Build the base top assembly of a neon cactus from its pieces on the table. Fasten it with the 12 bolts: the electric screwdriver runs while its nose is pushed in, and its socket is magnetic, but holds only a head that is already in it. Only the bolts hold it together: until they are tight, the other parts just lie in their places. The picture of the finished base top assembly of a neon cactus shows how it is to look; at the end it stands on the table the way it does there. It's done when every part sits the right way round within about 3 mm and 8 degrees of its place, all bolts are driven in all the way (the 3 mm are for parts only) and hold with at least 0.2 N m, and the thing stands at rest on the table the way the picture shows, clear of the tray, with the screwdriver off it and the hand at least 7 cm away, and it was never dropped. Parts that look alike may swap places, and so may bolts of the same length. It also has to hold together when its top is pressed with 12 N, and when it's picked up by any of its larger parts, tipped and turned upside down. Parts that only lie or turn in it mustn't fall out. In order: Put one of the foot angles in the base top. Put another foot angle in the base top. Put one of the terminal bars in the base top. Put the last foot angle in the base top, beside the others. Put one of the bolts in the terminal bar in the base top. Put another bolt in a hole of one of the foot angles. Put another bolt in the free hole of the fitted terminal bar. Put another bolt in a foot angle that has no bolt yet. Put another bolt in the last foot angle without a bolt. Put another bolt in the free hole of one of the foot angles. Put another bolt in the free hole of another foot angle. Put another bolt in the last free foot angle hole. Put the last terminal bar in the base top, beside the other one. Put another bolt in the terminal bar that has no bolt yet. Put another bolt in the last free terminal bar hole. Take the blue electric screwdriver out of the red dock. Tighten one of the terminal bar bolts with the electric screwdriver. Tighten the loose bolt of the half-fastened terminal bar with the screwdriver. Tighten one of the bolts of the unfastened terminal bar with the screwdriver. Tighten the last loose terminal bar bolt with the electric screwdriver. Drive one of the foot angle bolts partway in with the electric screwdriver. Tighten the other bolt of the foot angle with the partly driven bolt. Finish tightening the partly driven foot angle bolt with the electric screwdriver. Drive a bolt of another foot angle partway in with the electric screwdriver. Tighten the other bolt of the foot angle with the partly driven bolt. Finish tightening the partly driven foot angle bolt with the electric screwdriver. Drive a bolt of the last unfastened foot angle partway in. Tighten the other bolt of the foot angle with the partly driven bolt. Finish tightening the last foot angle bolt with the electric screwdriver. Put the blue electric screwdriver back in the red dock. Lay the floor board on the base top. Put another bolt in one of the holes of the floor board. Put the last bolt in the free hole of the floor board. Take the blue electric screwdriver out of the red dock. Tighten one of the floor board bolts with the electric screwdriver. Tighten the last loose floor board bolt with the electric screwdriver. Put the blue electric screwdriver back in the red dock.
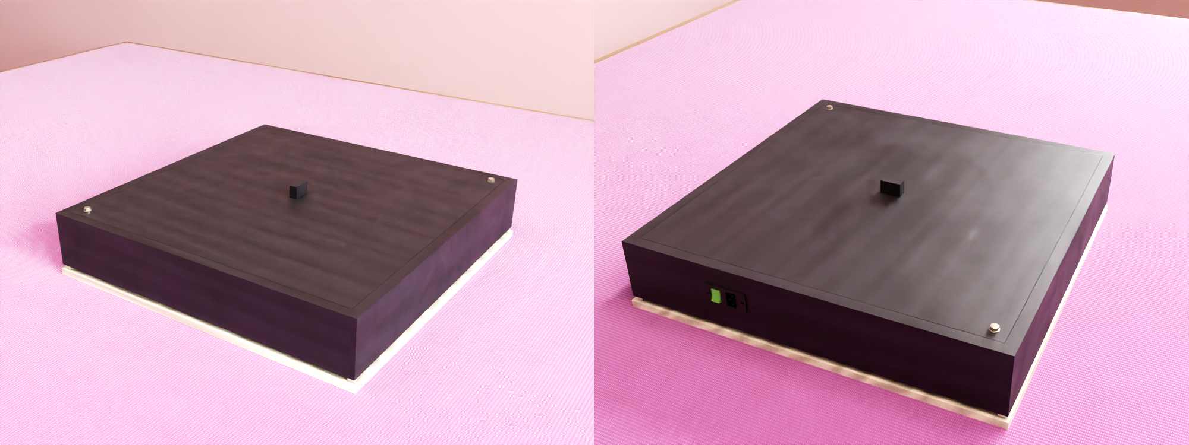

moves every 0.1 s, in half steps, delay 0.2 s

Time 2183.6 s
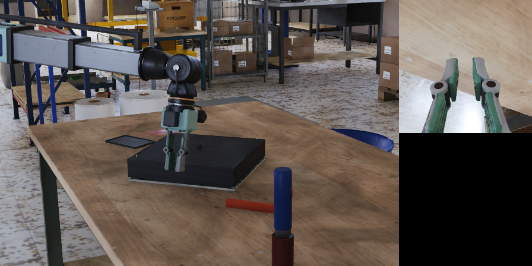C514 R484615627487597479586500449017e469558650

B498433500
B498437500
B499442500
B499448500
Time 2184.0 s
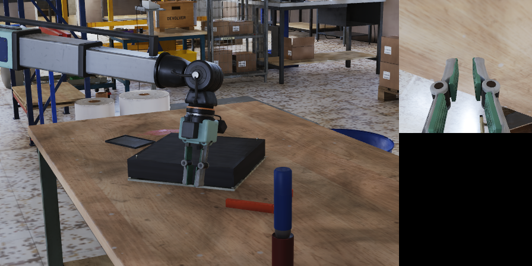C514 R495615600487597479586500449017e480558622

B498454500
B499460500
B500467500
B499475500
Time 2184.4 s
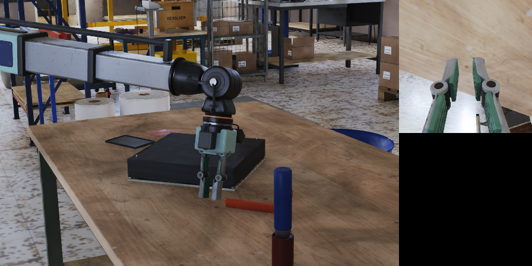C514 R504615579487597479586501449017e488558601

B499484500
B500492500
hold
hold
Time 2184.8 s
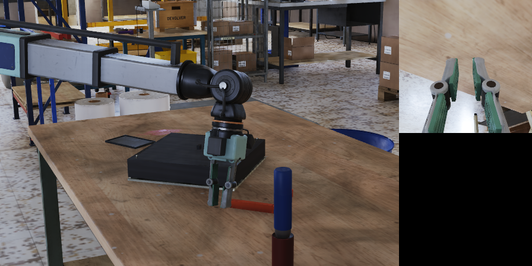C514 R508615568487597479586501449017e493558591

hold
hold
hold
hold
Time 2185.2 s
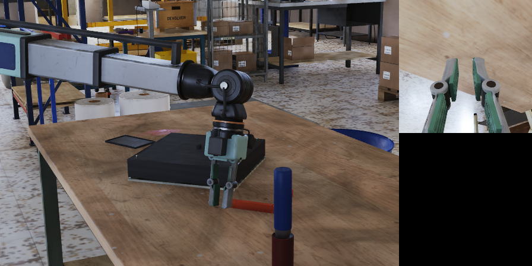C514 R508615568487597479586500449017e493558591

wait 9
R500496500
R500490500
R500480500
R501470498500500500504
